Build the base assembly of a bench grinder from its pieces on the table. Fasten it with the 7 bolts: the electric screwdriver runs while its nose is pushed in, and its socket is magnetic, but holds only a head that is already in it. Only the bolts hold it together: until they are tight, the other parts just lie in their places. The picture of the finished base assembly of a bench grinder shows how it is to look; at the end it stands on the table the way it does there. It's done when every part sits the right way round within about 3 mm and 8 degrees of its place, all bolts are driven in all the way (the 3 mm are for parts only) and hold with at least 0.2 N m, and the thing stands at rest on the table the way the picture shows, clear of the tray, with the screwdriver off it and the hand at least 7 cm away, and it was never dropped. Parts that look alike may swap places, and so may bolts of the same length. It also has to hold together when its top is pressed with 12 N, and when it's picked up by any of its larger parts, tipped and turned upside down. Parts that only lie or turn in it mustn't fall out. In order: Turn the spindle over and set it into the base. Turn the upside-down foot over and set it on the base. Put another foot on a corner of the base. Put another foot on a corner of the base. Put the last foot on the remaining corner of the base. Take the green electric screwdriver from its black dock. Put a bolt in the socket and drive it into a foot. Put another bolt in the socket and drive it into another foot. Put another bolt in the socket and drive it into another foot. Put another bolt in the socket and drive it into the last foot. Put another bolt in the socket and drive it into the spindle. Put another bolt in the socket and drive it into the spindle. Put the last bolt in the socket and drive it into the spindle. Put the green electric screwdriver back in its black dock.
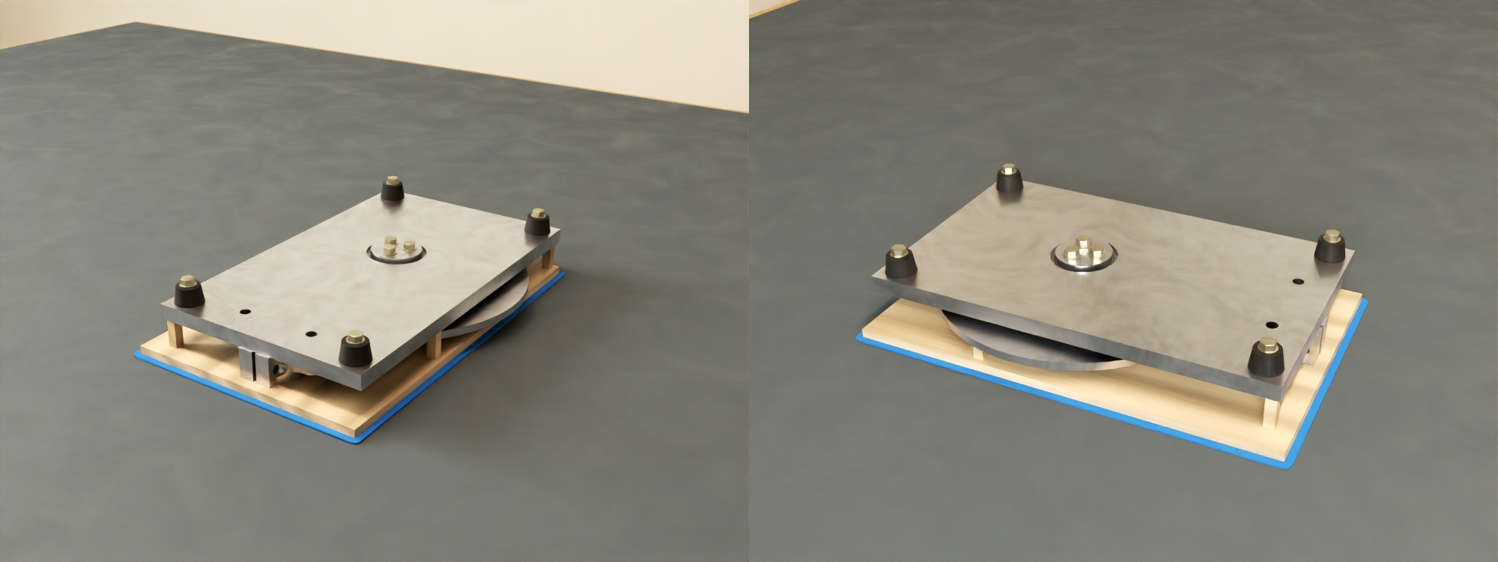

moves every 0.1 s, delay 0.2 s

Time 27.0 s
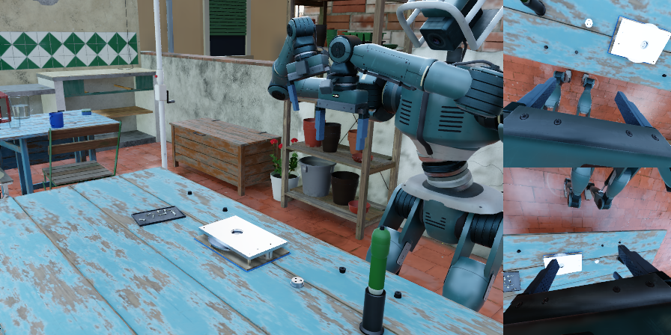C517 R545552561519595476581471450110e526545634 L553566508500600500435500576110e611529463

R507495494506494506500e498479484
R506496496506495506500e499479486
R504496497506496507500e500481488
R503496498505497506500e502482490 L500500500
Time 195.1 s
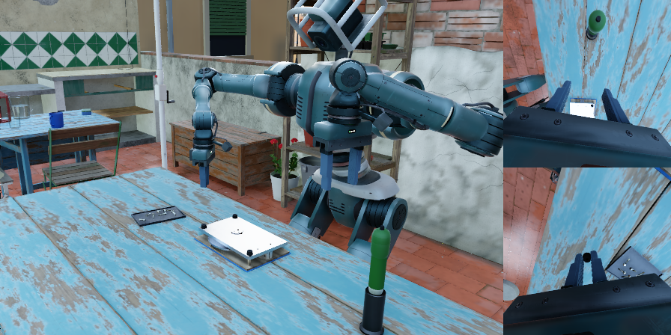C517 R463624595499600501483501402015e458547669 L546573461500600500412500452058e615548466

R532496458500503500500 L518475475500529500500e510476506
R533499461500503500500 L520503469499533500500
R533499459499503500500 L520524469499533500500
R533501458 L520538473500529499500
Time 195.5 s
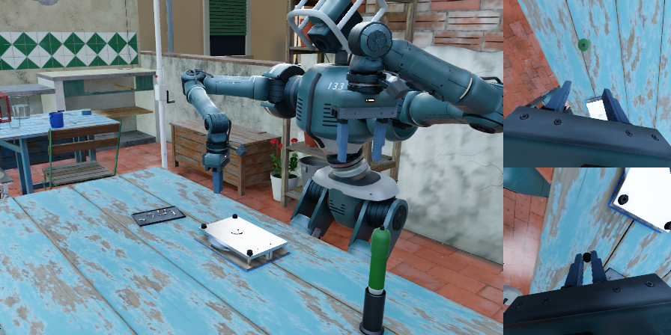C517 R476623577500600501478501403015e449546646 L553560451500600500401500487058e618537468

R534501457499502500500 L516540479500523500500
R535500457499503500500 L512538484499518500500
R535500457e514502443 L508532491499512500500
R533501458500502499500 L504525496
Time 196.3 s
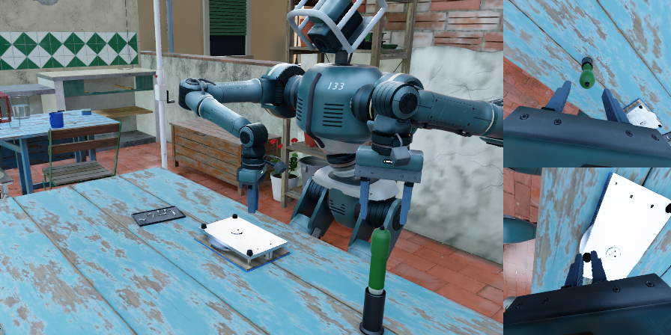C517 R503623539500600501471501404015e454549596 L562584438500600500406500533058e628545470

R529504461
R528504464499502500500
R520509476
R508515490
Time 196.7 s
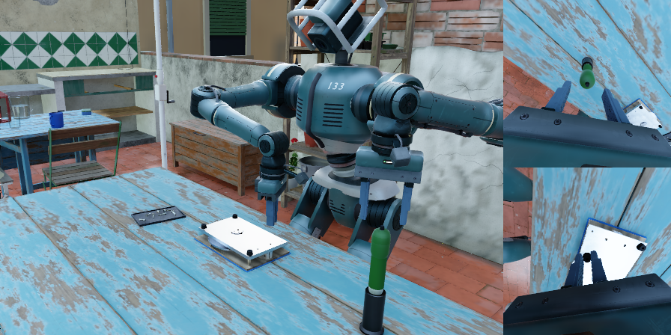C517 R516625522500600501468500405015e466553578 L562584438500600500406500533058e628545470

R500513498
R499506500
hold
hold
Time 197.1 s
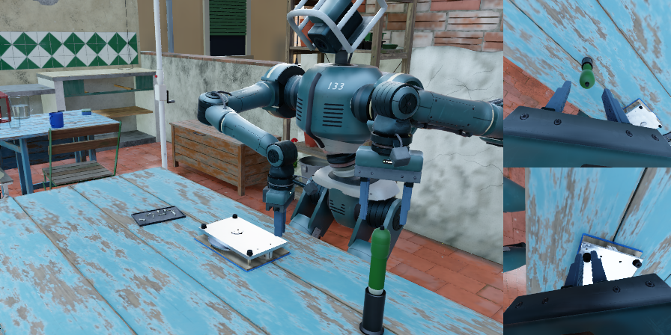C517 R520630517500600500467500406015e472556572 L562584438500600500406500533058e628545470

hold
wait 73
L500501500500500500489
L500506500
L500514499e502499501
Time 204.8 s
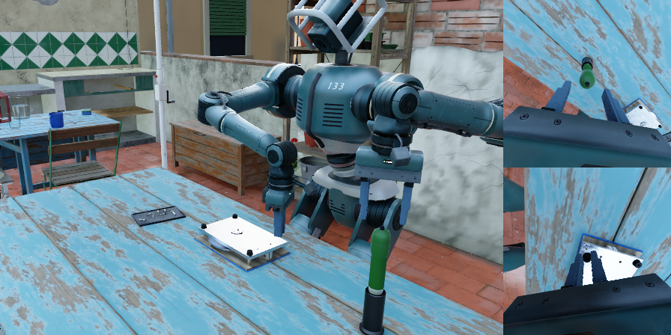C517 R519630517500600500467500406015e472556572 L562584438500600500406500533058e628545470

R503503500 L500525498
R506507500 L500532498
R505508500 L501534499
R502506499 L500529500
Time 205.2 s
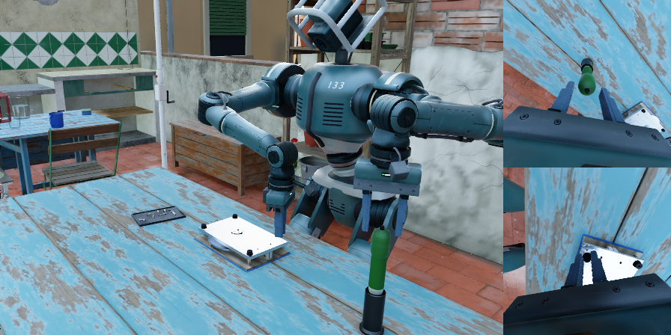C517 R520630517500600500467500406015e472556572 L561592438500600500406500533047e629545470

R501505499 L500522500
R500505500 L500517501
R500504500 L500510501
hold
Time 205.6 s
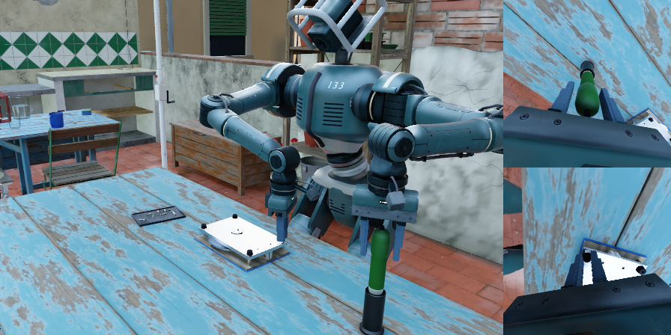C517 R521633517500600500467500406015e473558571 L562602438500600500406500533047e629548470

hold
R500500499500500500515 L499500499500500500460
R500500499500500500509 L499500499500500500460
L500500500500500500460
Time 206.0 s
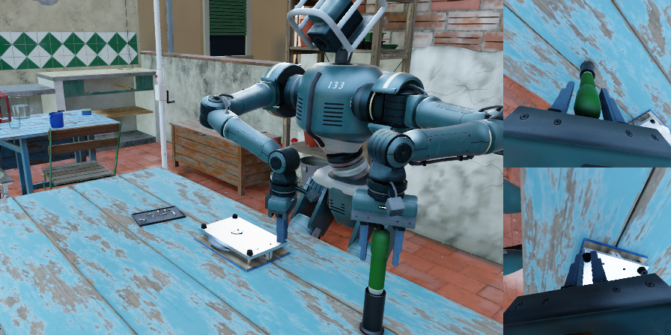C517 R521634517500600500467500406015e473559571 L562605438500600500406500533047e629549470

L500500501500500500462
hold
hold
hold
hold
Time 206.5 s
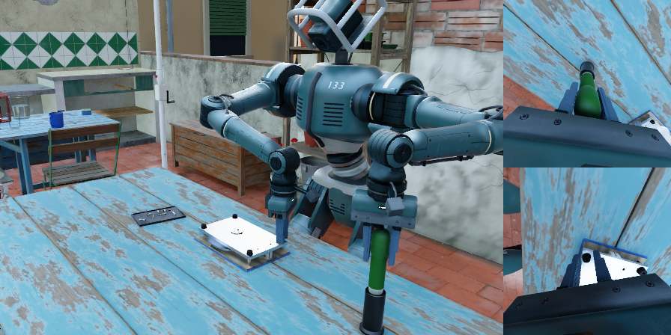C517 R521634517500600500467500406024e473559571 L561605438500600499406500533035e629549470

L500500500
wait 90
R500499500 L500499500
R500492500 L501492500
R497485501 L501482500
R485481509500502500500 L501469500
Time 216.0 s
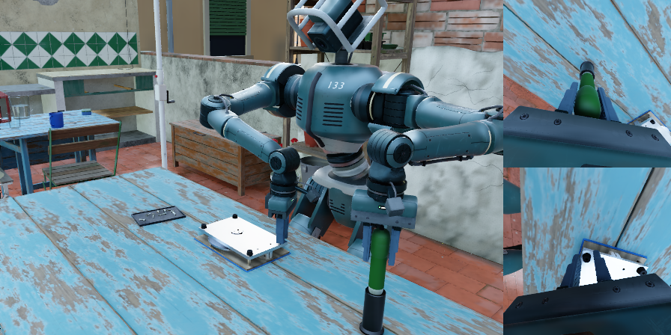C517 R521633517500600500467500406024e473558571 L562605438500600499406500533035e629549470

R471482518500504500500 L501460500
R461487522500506499500 L500455500
R458493524501507499500 L498454500
R456496526501507500500 L491457504
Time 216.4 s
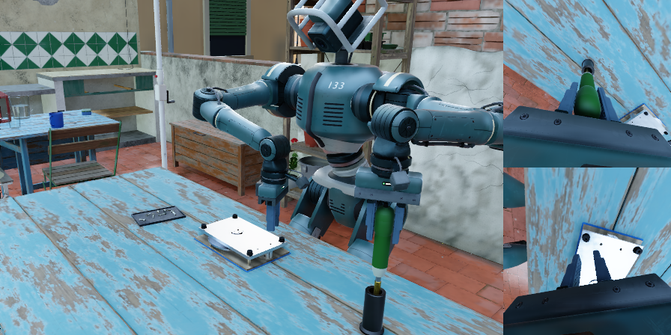C517 R513626522500600500463499407024e468554576 L562591438500600500406500533035e629547470

R456496527500507500500 L483463510e484486495
R454495526500507500500e477491540 L473477519
R454495525501507500500 L464490527
R455494526501507501500 L461499531
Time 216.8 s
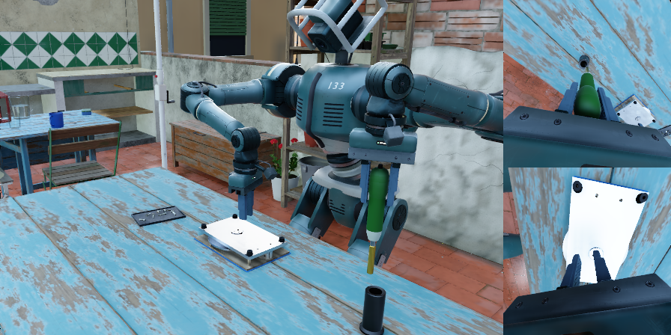C517 R495624534500600500453500411024e456551593 L557575440500600500406500533035e624542469

R455494527500507501500 L461501532
R455493526500507500500 L461502533
R455494526500507500500 L459503533
R454494525500507500500 L459502532e466493497
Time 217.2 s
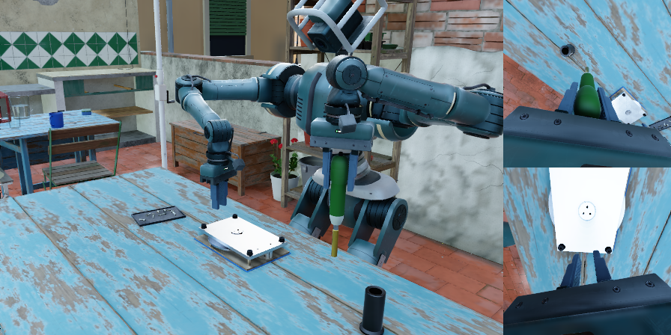C517 R475621545500600500444500417024e449548611 L541574454500600499406500533035e614539466

R454495525501507500500e497495535 L459500533
R455495525501507500500 L460498533
R456495525500507500500 L460499532
R456495526500507501500 L461499531
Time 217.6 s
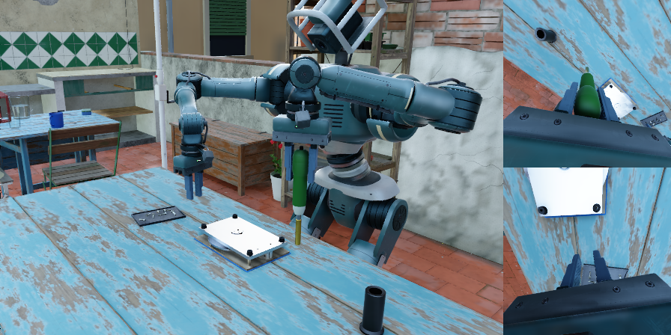C517 R456619557500600500436500423024e447547628 L524575469500600500406501533035e599537466

R456495527500507501500 L460499531
R458496525500507500500 L460499531e459492510
R461497522500506500500 L460499532
R469498517501505500500 L459500530
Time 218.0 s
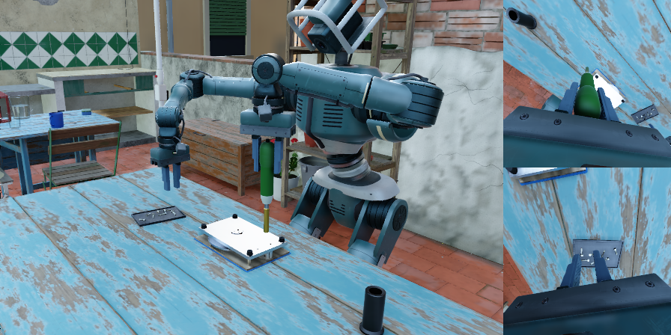C517 R438616569500600500428500430024e448547641 L507575483500600500406500533035e582535468

R478498511 L459502528
R488498505500501501500 L459502528
R496499502500501501500 L460500530
L461499531
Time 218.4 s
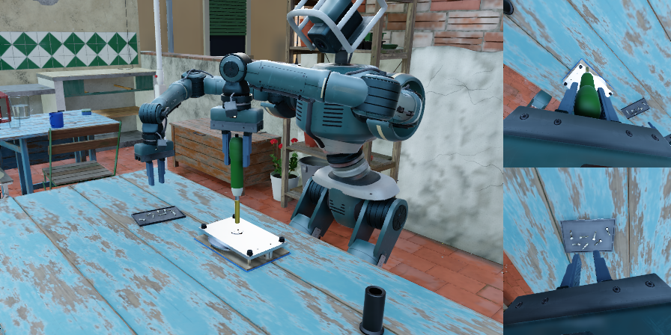C517 R426616576501600500424501435024e449547646 L490576497500600500406501533035e564533475

L462499531
L464501530
L467501528
L474500522
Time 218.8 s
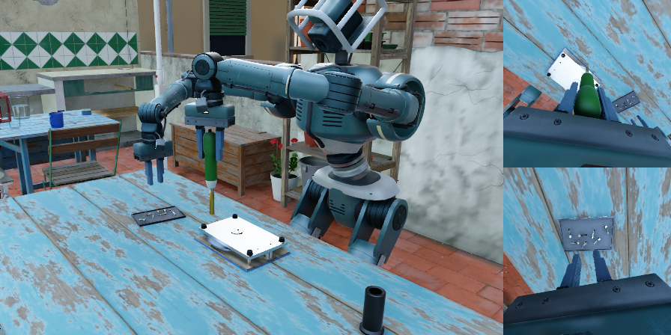C517 R426615576500600500424500435024e449547646 L474576511501600500406501533035e547533488

L481499515
L490499507
hold
hold
